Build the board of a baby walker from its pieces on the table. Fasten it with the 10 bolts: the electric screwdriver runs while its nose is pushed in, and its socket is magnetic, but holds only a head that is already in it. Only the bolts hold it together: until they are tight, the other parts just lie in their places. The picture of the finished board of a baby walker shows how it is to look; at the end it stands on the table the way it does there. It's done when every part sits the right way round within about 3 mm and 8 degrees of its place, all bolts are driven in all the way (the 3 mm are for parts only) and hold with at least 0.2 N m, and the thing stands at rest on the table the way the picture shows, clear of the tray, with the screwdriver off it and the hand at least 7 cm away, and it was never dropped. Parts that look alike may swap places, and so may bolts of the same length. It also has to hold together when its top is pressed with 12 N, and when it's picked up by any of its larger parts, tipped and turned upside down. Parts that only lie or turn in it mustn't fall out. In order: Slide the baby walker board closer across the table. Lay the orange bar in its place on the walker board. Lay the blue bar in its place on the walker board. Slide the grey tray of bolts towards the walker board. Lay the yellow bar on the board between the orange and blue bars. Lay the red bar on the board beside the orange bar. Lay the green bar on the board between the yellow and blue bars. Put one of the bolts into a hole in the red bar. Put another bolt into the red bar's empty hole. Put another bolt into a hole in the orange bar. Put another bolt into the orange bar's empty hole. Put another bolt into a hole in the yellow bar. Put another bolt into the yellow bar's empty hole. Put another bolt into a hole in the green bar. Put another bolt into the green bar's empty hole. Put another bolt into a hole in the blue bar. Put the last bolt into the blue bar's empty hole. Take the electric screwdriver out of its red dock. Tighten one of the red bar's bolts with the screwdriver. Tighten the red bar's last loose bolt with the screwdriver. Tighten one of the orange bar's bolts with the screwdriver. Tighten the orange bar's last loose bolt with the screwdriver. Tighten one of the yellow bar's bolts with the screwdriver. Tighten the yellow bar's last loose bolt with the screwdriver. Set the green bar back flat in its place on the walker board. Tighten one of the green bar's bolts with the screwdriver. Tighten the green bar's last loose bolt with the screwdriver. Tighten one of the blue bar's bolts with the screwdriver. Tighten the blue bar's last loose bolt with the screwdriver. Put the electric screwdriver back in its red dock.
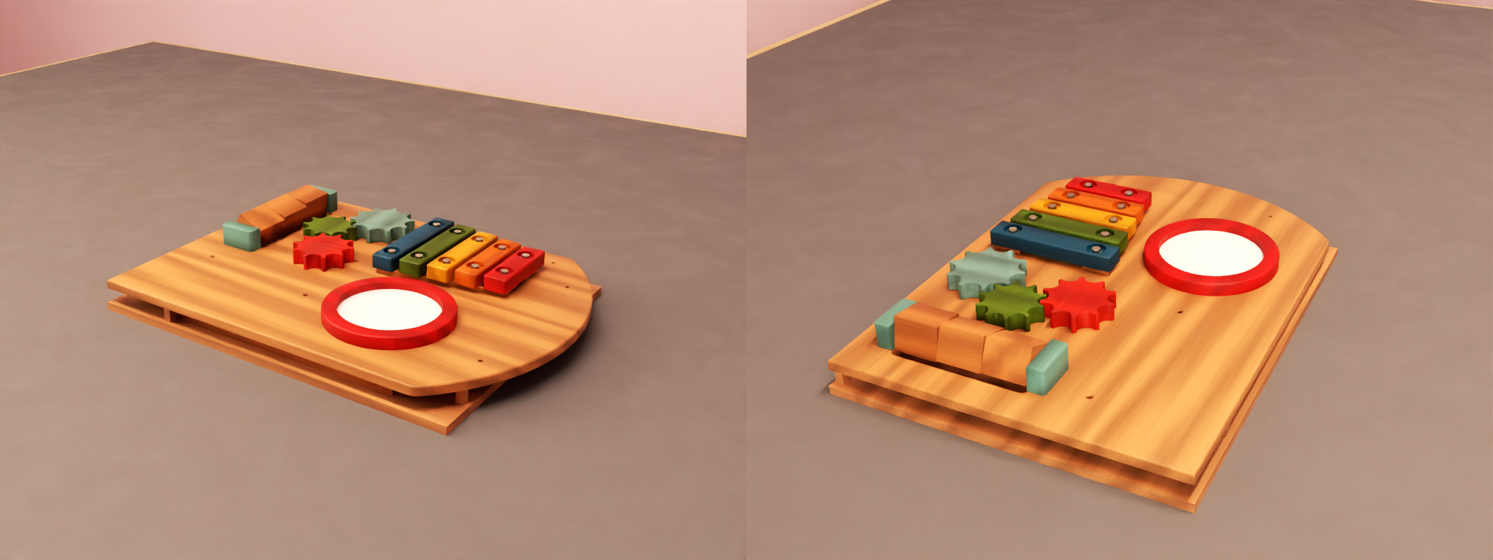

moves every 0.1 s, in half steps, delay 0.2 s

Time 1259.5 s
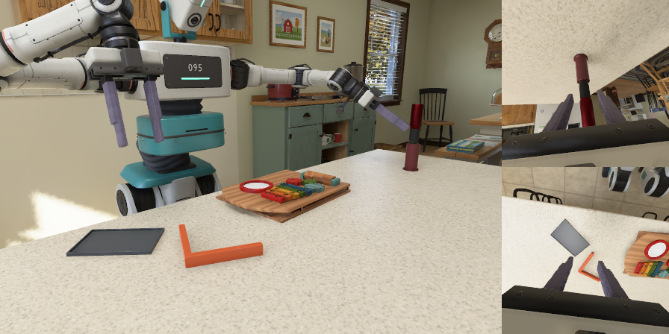C514 R446525402518596480577499564060e365490412 L624533514576560474533499594059e552491603

L490494502
hold
hold
hold
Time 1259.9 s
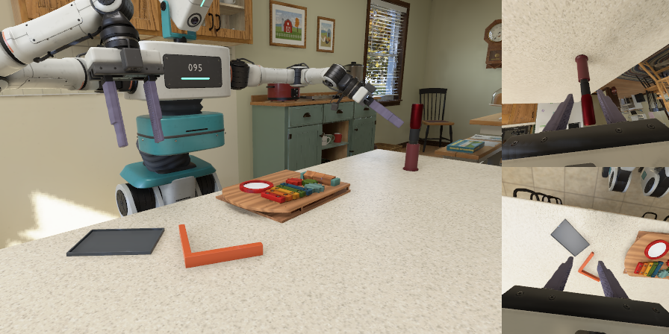C514 R446525402518596480577499564060e365490412 L622532514576560474533499594059e551490604

hold
hold
hold
hold
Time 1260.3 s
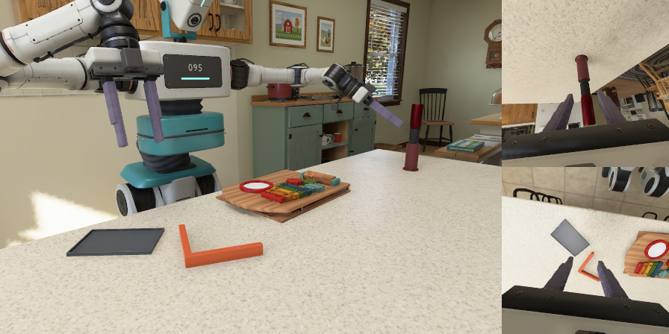C514 R446525402518596480577499564060e365490412 L622532514576560474533499594059e552490604

hold
hold
hold
hold
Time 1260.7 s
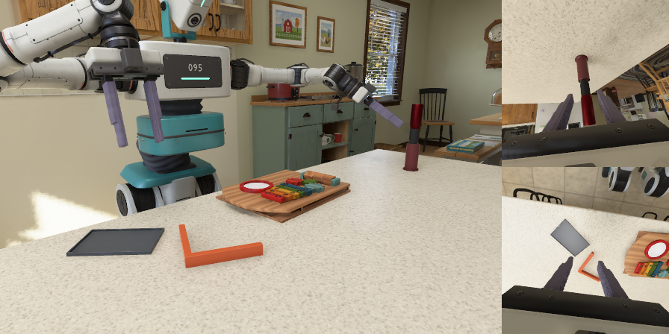C514 R446525402518596480577499564060e365490412 L622532514576560474533499594059e552490604

done
